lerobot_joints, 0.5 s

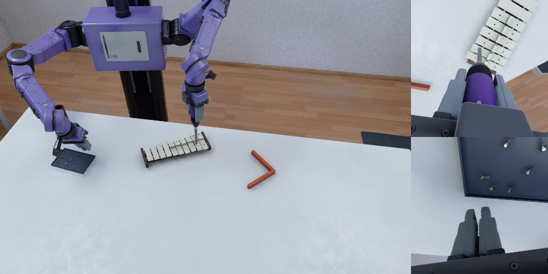R joints 97 30 73 73 89 100 14, 547 -130 53, -27 22 -94, -15 -97 -19, 8. L joints 149 33 22 88 -14 -87 -12, 543 313 208, 1 -2 -100, -82 -57 0, 37. Torso joints 630. Base. Camera 1466 341 1040, -70 1 -72, 2 100 -1
{"right_j1.pos": 96.7, "right_j2.pos": 30.4, "right_j3.pos": 73.0, "right_j4.pos": 72.7, "right_j5.pos": 89.4, "right_j6.pos": 100.0, "right_j7.pos": 13.8, "right_grip.pos": 8, "left_j1.pos": 149.3, "left_j2.pos": 33.2, "left_j3.pos": 21.8, "left_j4.pos": 87.7, "left_j5.pos": -14.2, "left_j6.pos": -87.3, "left_j7.pos": -12.4, "left_grip.pos": 39, "t1.pos": 630.4, "forward.pos": 0.0, "left.pos": 0.0, "turn_left.pos": 0.0}

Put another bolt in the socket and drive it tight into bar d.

{"right_j1.pos": 97.0, "right_j2.pos": 30.2, "right_j3.pos": 68.3, "right_j4.pos": 70.6, "right_j5.pos": 86.7, "right_j6.pos": 103.7, "right_j7.pos": 23.9, "right_grip.pos": 10, "left_j1.pos": 149.6, "left_j2.pos": 33.9, "left_j3.pos": 21.2, "left_j4.pos": 88.8, "left_j5.pos": -15.3, "left_j6.pos": -86.3, "left_j7.pos": -12.8, "left_grip.pos": 29, "t1.pos": 630.5, "forward.pos": 0.0, "left.pos": 0.0, "turn_left.pos": 0.0}
